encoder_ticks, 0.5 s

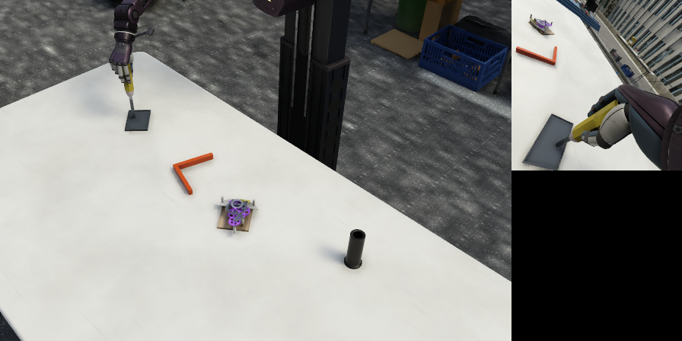R joints 50 56 -69 91 81 -38 -18, 521 -199 170, 4 6 -100, 71 70 8, 22, tips 14 14 104, 20 47 105, 6 49 105, -8 36 47, -18 35 43. Torso joints 772. Base. Camera 1107 1311 1164, -44 -60 -66, -81 59 1
2618,2682,1267,3085,2966,1613,1841,22,14,14,104,20,47,105,6,49,105,-8,36,47,-18,35,43,772,0,0,2048

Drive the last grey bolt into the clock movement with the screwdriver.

2548,2662,1376,3085,2935,1561,1825,7,13,25,102,19,44,104,5,40,101,-8,37,47,-18,35,43,772,0,0,2048
